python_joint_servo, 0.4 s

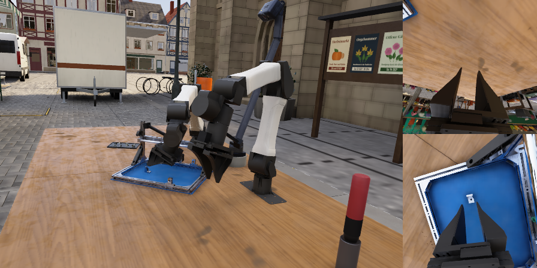R joints 58 53 53 80 113 -76, 388 24 46, 29 -29 -91, -70 -71 1, 28. L joints -23 -11 116 55 90 -3, 301 401 115, 32 12 -94, -34 94 1, 34. Camera 655 1112 408, -39 -90 -21, -92 39 5
right.servo_j([1.014, 0.918, 0.925, 1.404, 1.979, -1.325])
right.gripper.move(0.028)
left.servo_j([-0.395, -0.200, 2.029, 0.966, 1.564, -0.047])
left.gripper.move(0.034)

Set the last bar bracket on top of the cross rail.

right.servo_j([1.009, 0.901, 0.995, 1.347, 1.980, -1.353])
right.gripper.move(0.029)
